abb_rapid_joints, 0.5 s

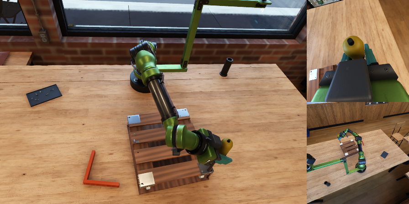R joints 14 55 36 55 3 84 -116, 564 192 206, 0 82 -58, 100 0 0, 40. Camera 837 -120 778, -66 14 -74, 12 99 8
MoveAbsJ [14.4,55.2,35.6,54.6,2.9,84.2,-116.3], vmax, fine, tool0;
g_MoveTo 40.2;

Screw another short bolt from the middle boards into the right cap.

MoveAbsJ [17.9,51.3,36.1,60.1,5.4,81.7,-115.4], vmax, fine, tool0;
g_MoveTo 24.1;
